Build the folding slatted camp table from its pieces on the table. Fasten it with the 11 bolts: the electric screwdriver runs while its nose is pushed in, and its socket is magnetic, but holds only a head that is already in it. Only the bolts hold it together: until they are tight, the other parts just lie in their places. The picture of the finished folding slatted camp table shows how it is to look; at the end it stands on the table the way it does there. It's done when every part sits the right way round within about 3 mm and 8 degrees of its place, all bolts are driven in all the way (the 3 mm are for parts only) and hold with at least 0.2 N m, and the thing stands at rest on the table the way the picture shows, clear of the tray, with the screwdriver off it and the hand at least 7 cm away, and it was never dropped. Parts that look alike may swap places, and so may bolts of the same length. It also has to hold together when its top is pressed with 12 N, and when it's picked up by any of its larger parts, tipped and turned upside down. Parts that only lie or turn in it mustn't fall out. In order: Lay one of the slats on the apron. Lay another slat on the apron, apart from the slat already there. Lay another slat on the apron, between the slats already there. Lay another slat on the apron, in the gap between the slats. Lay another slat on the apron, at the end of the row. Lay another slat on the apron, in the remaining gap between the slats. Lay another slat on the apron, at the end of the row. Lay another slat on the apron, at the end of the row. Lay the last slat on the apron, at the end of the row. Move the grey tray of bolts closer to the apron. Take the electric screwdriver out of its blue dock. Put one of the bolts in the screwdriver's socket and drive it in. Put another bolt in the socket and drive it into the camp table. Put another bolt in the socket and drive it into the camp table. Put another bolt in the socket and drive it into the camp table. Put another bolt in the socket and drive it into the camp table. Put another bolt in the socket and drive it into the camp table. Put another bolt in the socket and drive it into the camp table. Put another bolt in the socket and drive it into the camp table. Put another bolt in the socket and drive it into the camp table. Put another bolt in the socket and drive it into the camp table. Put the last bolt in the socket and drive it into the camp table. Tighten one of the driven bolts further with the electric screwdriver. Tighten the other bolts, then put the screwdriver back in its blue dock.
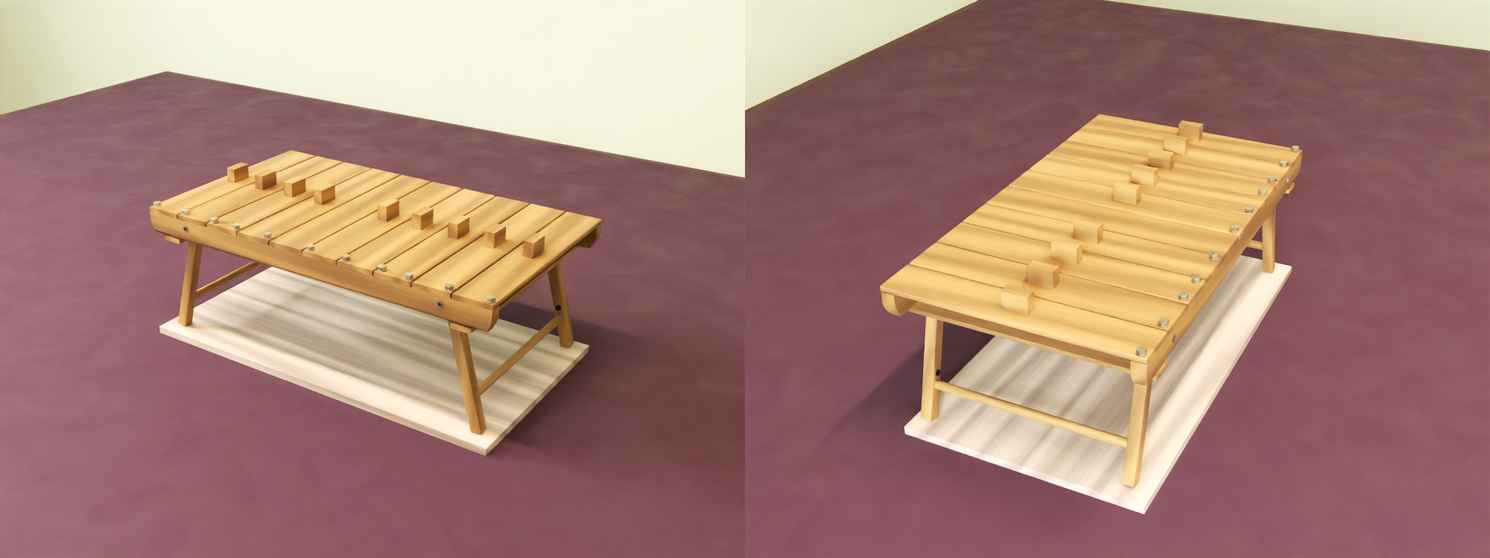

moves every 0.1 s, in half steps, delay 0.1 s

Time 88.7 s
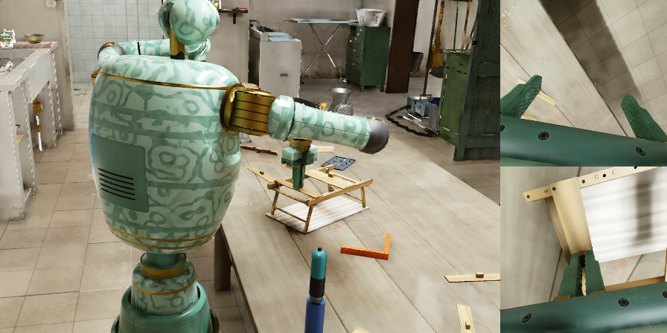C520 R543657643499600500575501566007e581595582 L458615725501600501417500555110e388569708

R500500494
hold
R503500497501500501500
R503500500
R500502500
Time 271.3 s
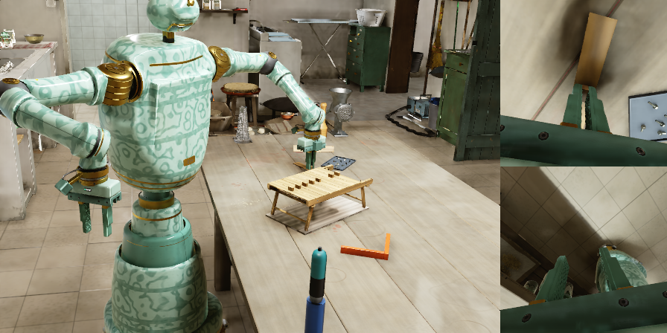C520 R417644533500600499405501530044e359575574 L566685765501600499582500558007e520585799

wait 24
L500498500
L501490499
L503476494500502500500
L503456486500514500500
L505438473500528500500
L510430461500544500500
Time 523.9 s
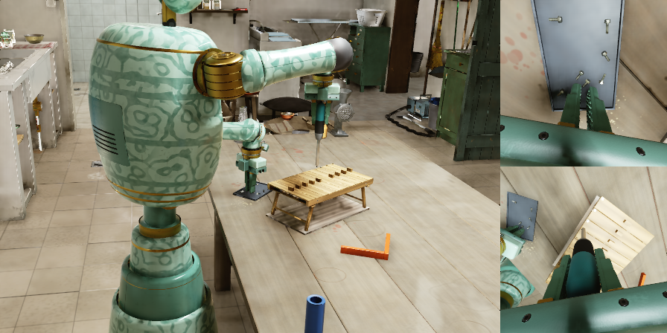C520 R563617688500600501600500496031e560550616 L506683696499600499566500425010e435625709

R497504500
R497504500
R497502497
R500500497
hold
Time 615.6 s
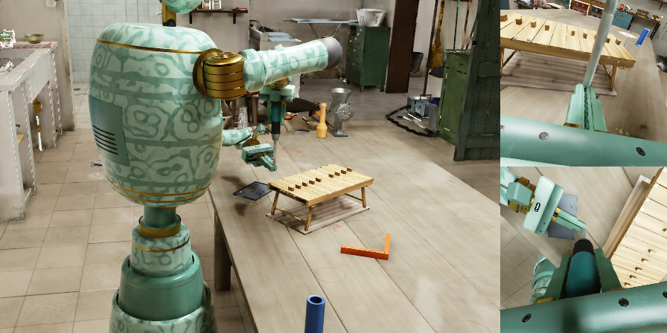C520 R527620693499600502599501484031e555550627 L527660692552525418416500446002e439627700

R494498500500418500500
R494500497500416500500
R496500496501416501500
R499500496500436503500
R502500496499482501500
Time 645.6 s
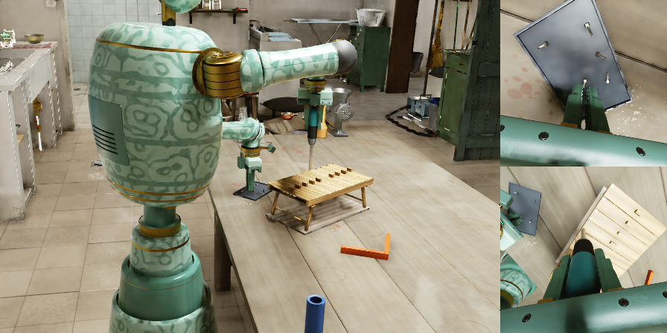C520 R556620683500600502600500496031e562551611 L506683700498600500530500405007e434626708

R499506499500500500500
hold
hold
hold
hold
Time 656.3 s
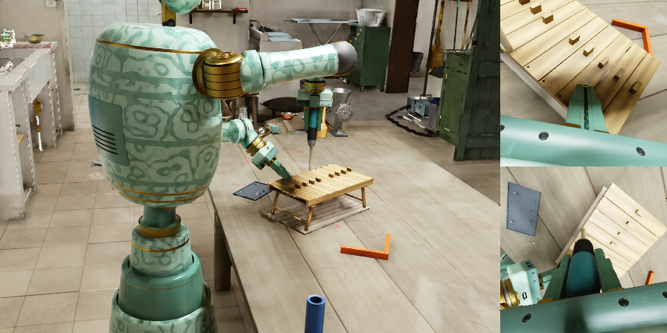C520 R556621683500600502600500496031e562551611 L538655658572565477470499405002e432631700

R499478499
R500468500
R500474500 L500502503
R501484501 L500496506499498501500
R500492500 L498490513494494503500
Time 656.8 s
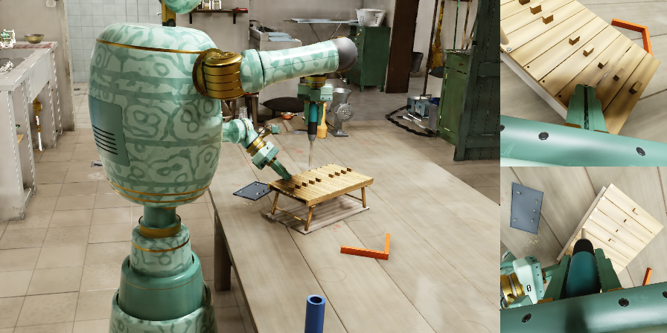C520 R556616683500600502600500496031e562548611 L538655658572565477470499405002e432631700

L495484518483488505500
L492486527466476510500
L492490529449466515500
L492496527434458520500
L492498524427452524500e475518471
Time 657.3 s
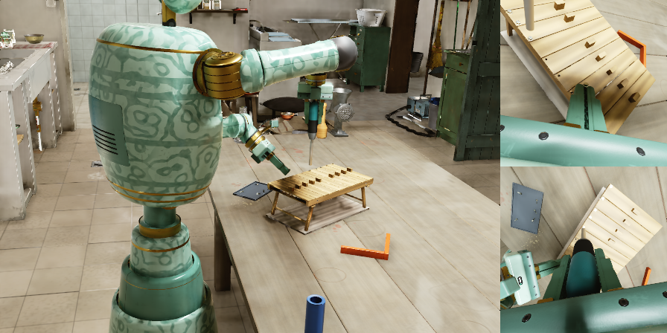C520 R556615683500600502600500496031e562548611 L537652664572564473488474404002e428631700

L492500521424452527500
L495500521424452530500e487512466
L495500521424452533500
L494500520425454534500
L494500520425456534500e497506476
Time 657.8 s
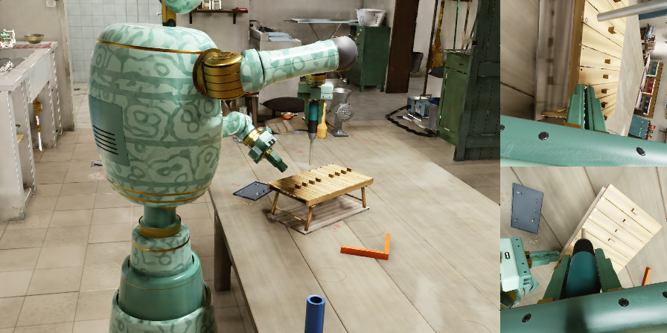C520 R556615683500600502600500496031e562548611 L535653670571558461537422450002e424635692

L495502518425456537500
L495500515427458539500
L494500514426458541500e506502483
L495500515428460543500
L494500517428462546500
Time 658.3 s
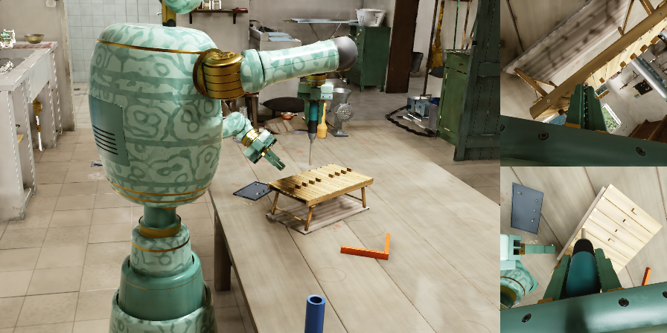C520 R556615683500600502600500496031e562548611 L533653675570550450570438536002e424636687

L494500517426464547500e509498497
L494500517428464549500
L494502514428464551500
L494502514429466553500
L494504514429468553500e508496509
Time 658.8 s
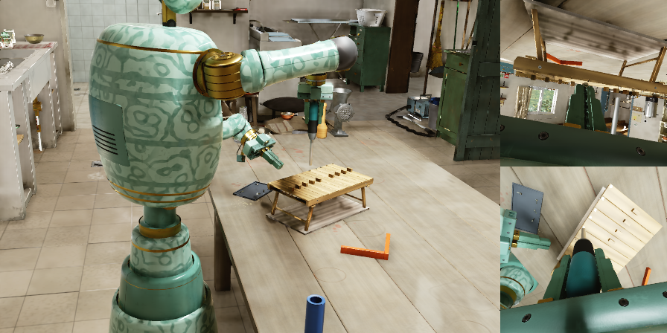C520 R556615683500600502600500496031e562548611 L532653679569544442563503577002e426636687

L494504517429470556500
L494504514429472559500
L494502514432472559500
L494500514433474560500e507494516
L495500513433474563500
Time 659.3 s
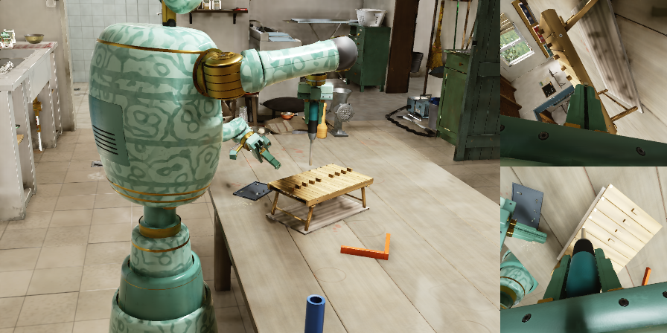C520 R556615683500600502600500496031e562548611 L530654683565536433514581557002e428634692

L494502511434476564500
R497496500500502500500 L494504514434478564500
R493492504500504500500 L494502514434480567500
R480488508500510500500 L494502514437482567500
R457484513500520500500 L493504512438482569500e511490523
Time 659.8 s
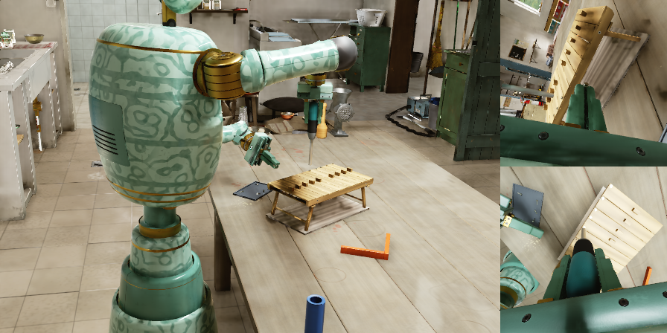C520 R555614684500600502600500494031e562548612 L529654687561529426453588496002e430631700

R432484518500532500500 L493506512437484570500
R412486523500544500500 L493508512438486572500
R404494527500548500500 L495510513444488569500
R409504525500546500500 L497514511450490563500
R426512520500538500500 L497518508460492551500
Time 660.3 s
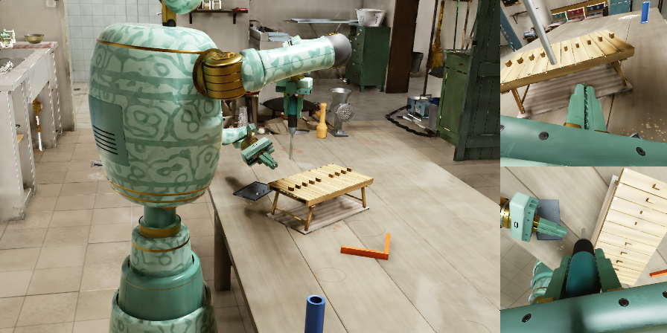C520 R537612688501600501593500463031e559547619 L528656690555522420419535454002e433628705

R446514512501528501500 L497516506473494536500
R469510507501516501500 L497510503485498519500
R486504502500506500500 L499506501
hold
hold
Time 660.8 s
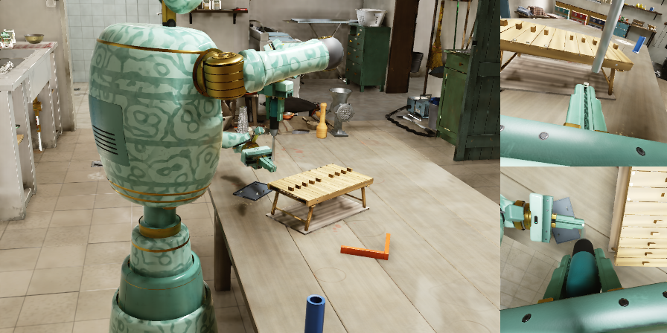C520 R525615691501600501583500444031e555550626 L527660692553518417416500446002e436625708

hold
L499498499
hold
L499498499499500501500
hold
hold
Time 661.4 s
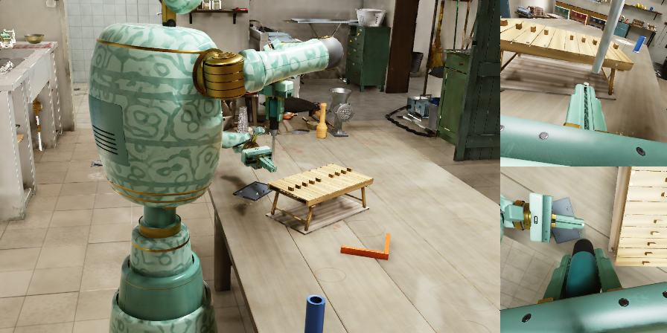C520 R525615691501600501583500444031e555550626 L527660692553518417416499446002e436625708

L500500500
hold
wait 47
R500498500
R501502501
R503506503
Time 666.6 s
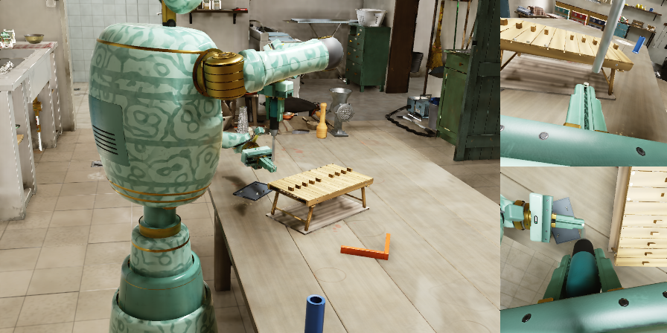C520 R525615692501600501583500444031e555550626 L527660692553518417416499446002e437625708

R504510504
R504514504
R503514503
R500510500 L499498499
R500504500
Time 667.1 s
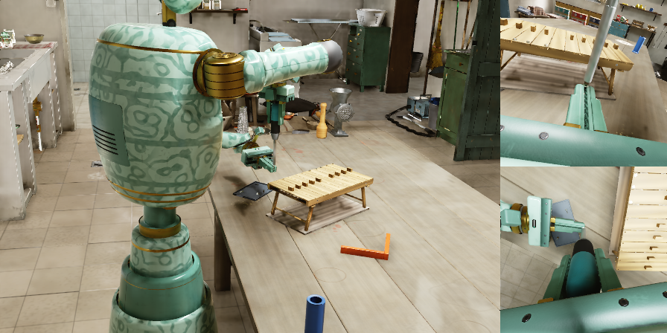C520 R526619693501600501583500444031e555553627 L527660692553518417416499446002e437625708

R500502500500494500500
R500502500500478500500 L500498500
R500504500500458500500
R499502501500436500500
R497502500500422500500
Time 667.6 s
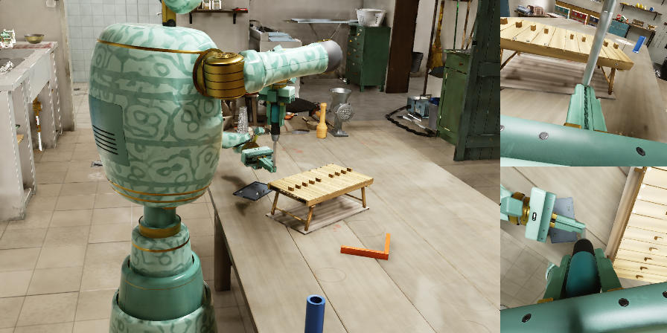C520 R527620693500600501593500464031e555553627 L527660692553519417416499446002e436625708

R494502497500416500500
R495504494500416500500
R499502493501416501500
R503502494500416503500
R503502497499416501500
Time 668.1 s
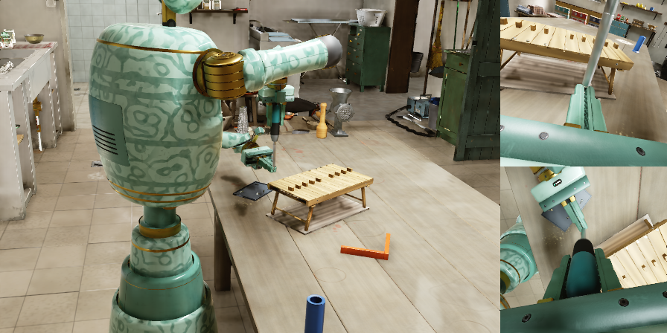C520 R526620692499600502592500540031e555549627 L527660692553519417416499446002e436625708

R501502501497440500500
R500502503499486499500
R497502503500532500500
R497502500500564500500
R496502498500580500500
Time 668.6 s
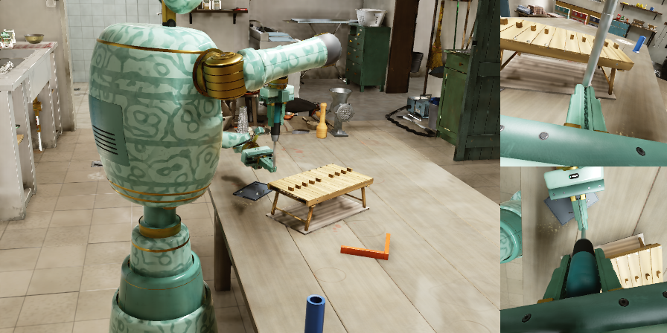C520 R526620693499600501584500555031e554548628 L527660692553519417416499446002e437625708

R499504496501586501500
R499504496501586501500
R500502497500586500500
R499502499500578500500
R500502500500566500500e503520500
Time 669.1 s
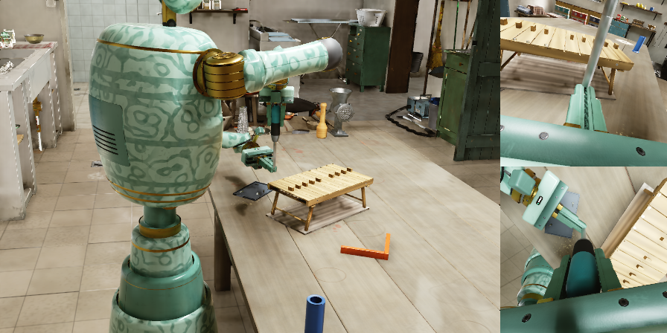C520 R526621693500600502598500482031e555551627 L527660692553519417416499446002e437625708

R497502500
R499504499500490500500
R499502499500468500500
R499502499500478500500
hold
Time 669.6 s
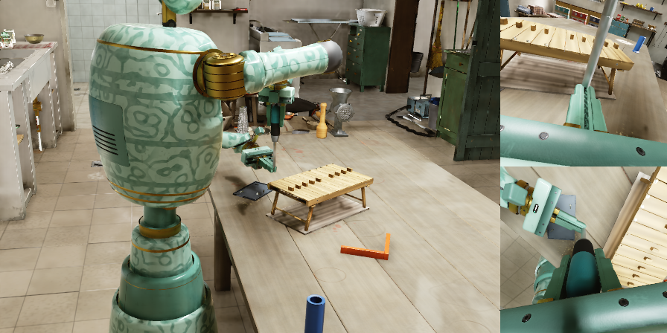C520 R526621693500600502597500475031e555553627 L527660692553519417416499446002e436626708

R499502499
hold
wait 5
R499502499500496500500
R499502499500472500500
R499502499500462500500
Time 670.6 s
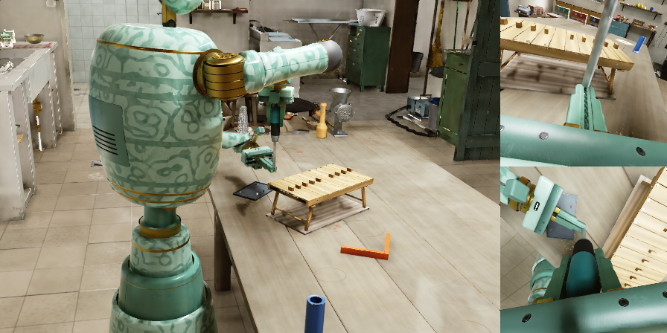C520 R526621693500600502598500480031e555553627 L527660692553519417416499446002e436626708

R499502499500504500500
R496502498500542500500
R497502500500514500500
R499502499500474500500
R499502499500492503500
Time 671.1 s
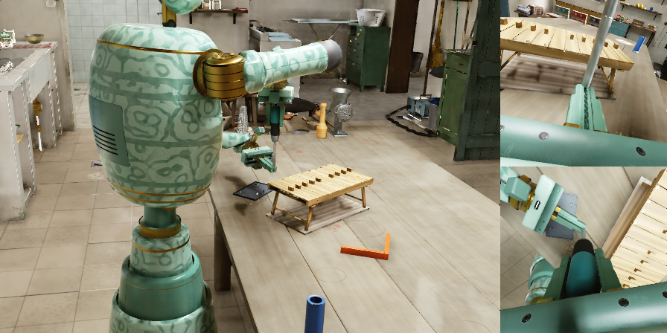C520 R526621693501600501599500483031e555552627 L527660692553519417416499446002e436626708

R499502499501522501500
R499502499500522500500
hold
R499502499500504500500
hold
